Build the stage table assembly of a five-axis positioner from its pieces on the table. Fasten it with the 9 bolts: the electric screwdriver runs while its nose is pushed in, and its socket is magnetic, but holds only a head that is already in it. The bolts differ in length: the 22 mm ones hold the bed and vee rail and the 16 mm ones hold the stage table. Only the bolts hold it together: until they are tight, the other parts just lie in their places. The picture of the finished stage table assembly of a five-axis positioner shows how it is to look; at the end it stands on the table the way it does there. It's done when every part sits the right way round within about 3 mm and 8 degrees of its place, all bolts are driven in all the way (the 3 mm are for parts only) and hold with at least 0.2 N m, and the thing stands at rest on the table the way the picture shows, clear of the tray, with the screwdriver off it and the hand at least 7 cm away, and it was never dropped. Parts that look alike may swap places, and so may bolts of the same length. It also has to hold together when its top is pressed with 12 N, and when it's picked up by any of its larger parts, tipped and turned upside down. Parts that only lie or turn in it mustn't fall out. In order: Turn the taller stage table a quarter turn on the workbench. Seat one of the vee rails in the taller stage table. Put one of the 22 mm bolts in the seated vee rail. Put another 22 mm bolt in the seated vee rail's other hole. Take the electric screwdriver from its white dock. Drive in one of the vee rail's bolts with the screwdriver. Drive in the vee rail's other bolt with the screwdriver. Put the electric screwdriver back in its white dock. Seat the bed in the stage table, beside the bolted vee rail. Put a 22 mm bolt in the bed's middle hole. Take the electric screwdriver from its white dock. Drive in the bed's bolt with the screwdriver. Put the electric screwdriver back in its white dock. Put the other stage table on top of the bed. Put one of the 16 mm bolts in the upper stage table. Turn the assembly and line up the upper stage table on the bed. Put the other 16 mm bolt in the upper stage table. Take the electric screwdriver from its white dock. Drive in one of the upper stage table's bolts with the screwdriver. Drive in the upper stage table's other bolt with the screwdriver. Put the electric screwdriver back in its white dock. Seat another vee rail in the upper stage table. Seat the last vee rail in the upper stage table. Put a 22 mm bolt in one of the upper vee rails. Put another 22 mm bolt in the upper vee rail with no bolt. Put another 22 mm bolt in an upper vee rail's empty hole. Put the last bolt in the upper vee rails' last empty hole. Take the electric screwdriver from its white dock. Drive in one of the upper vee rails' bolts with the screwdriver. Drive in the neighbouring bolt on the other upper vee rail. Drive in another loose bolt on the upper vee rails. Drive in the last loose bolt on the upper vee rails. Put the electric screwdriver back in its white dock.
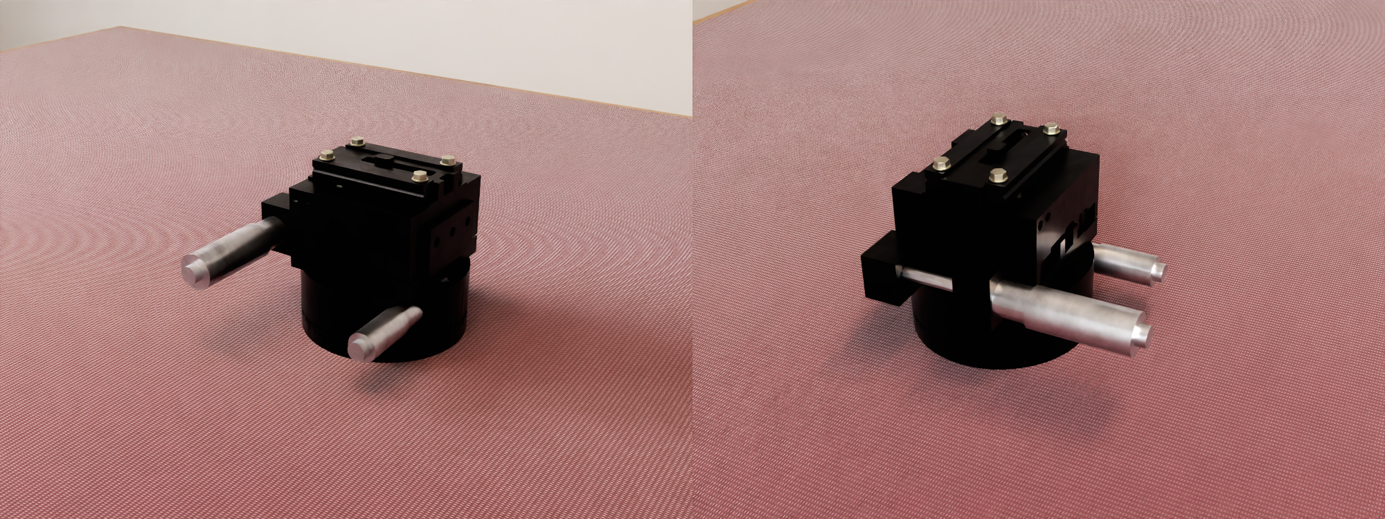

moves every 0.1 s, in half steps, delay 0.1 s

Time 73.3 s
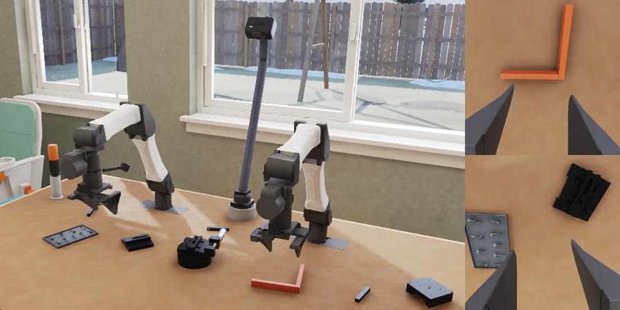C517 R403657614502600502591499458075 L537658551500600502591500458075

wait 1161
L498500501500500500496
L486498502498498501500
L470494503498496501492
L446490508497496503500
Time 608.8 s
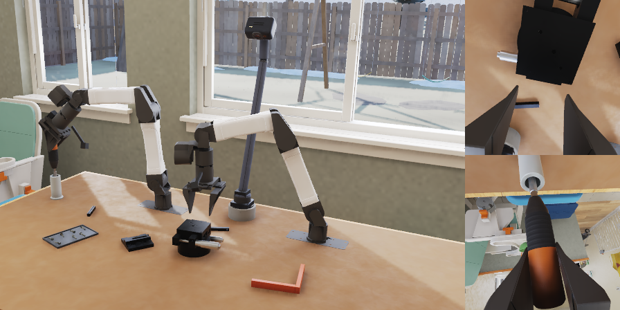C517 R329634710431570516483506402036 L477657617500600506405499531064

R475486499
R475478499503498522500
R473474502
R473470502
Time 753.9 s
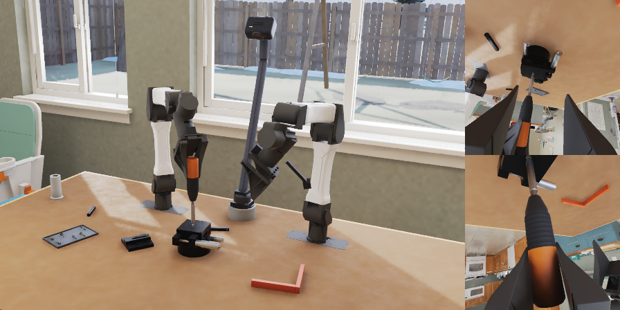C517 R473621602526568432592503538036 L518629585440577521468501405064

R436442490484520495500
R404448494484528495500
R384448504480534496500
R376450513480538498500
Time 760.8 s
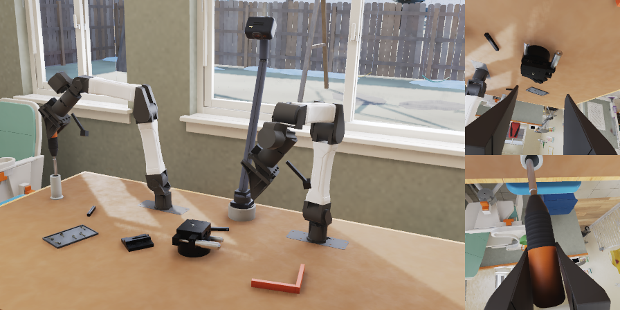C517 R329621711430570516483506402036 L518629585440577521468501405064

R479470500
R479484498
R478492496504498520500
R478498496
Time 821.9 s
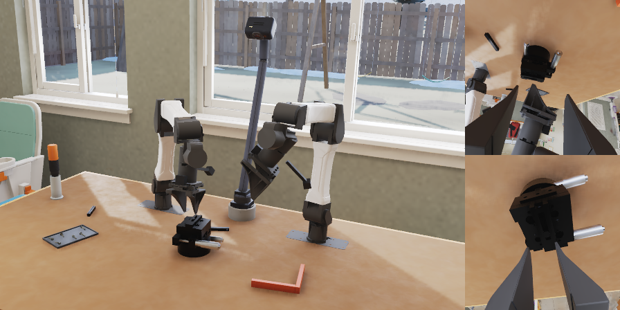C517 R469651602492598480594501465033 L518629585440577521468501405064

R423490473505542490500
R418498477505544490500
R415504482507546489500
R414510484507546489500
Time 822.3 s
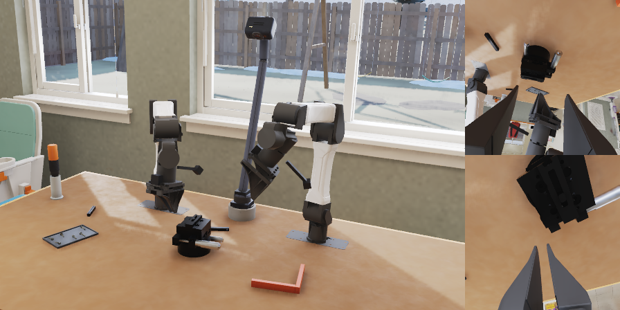C517 R456650598493599485583497444013 L518629585440577521468501405064

R412514485507546488500
R412514487505546488500
R409514490505546488500
R410514494505546488500
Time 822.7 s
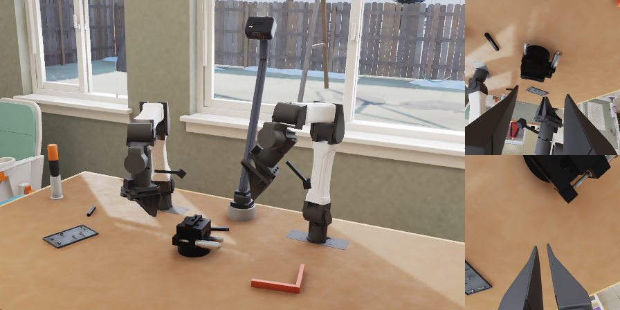C517 R441652596496599490564495424013 L518629585440577521468501405064

R410516498505544488500
R409516503505544488500
R411514508503546489500
R412514512503546489500
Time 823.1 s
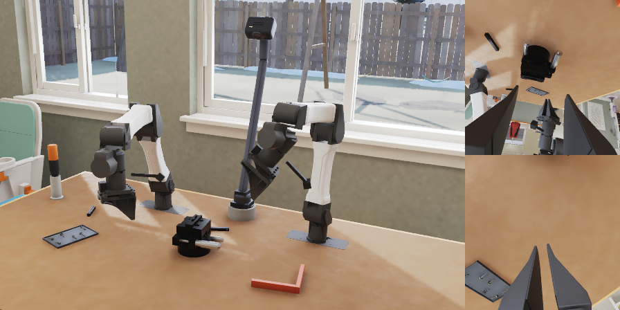C517 R425654595500600493542493409013 L518629585440577521468501405064

R411518517505546488500
R412520519505546488500
R413518522504546486500
R416514526504546486500
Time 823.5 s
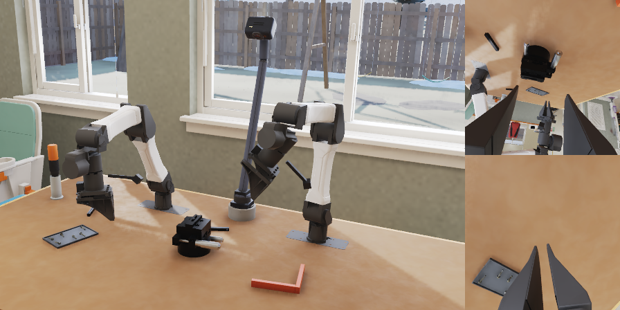C517 R410657598504600493515493401013 L518629585440577521468501405064

R417514529502546487500
R418514531502546487500
R415516538502546487500
R415518543502546487500
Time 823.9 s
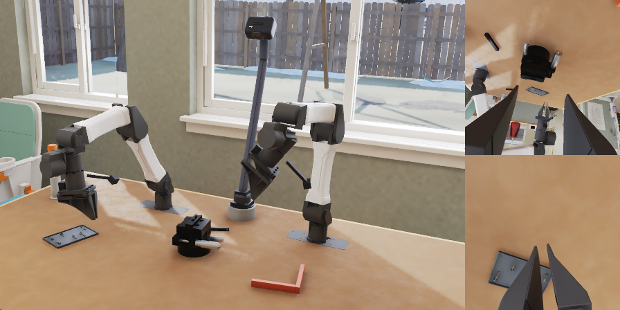C517 R395658603509599492488493401013 L518629585440577521468501405064

R416518547502546487500
R418518548500546487500
R421522551500544487500
R425526554500544485500
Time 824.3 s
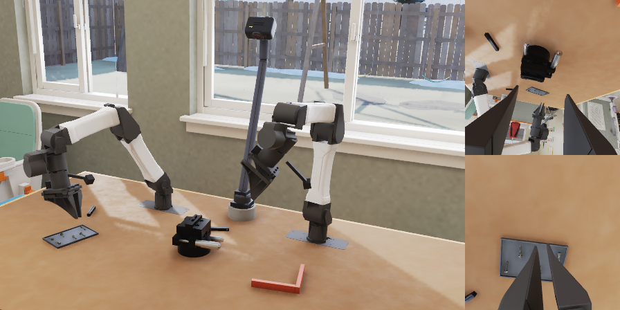C517 R381661610514598489461495408013 L518629585440577521468501405064

R425536556498546486500
R430542557498544486500
R438546557498540488500
R450546549499534490500
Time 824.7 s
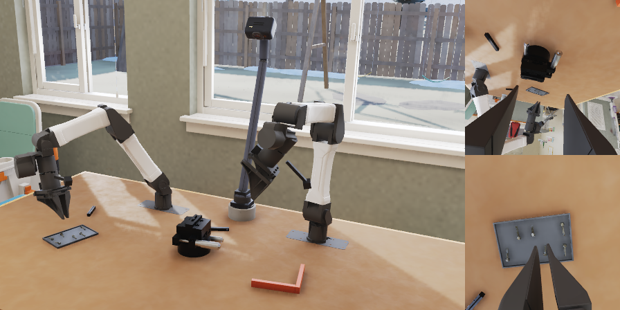C517 R368666620517597484439498421013 L518629585440577521468501405064

R468548533500524494500
R484548517
R494544508
R499536502
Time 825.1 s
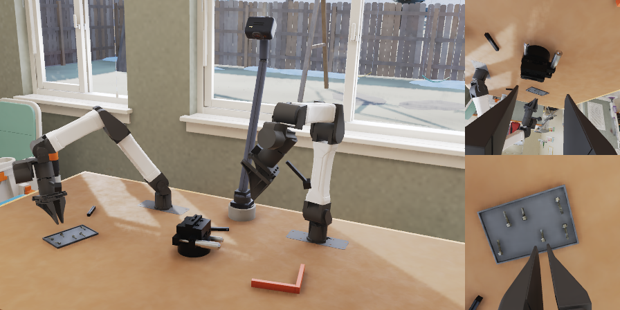C517 R363674625518597482429500429013 L518629585440577521468501405064

hold
hold
R501506502
hold
hold
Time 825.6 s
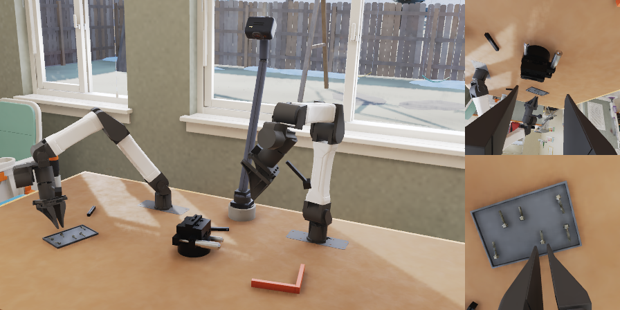C517 R363677625518597482429500429013 L518629585440577521468501405064

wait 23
R502510499
R504518499
R502524499
R504528499499500498500
R503526497
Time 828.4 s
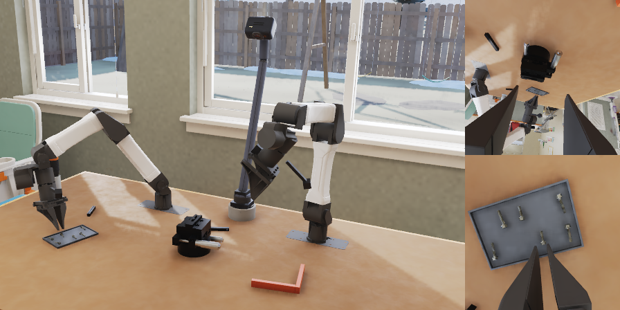C517 R363679625518597482429500429013 L518629585440577521468501405064

R503524497
R503518495
hold
R503506497
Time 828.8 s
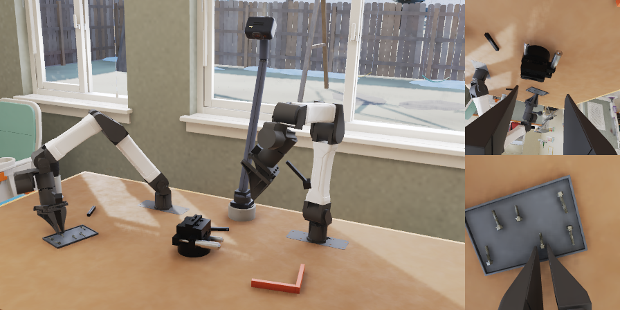C517 R363682625518597482429500429013 L518629585440577521468501405064

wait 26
R504506499499500498494
hold
R505506496
hold
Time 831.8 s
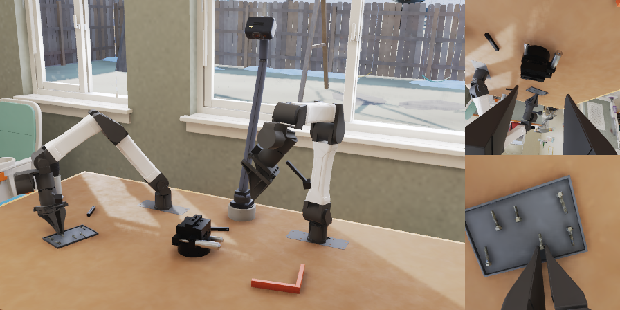C517 R363683625518597482429500429009 L518629585440577521468501405064

R503502497
R501488498499500498497
R499474496
R498462494500500500500
R496458495499500502500
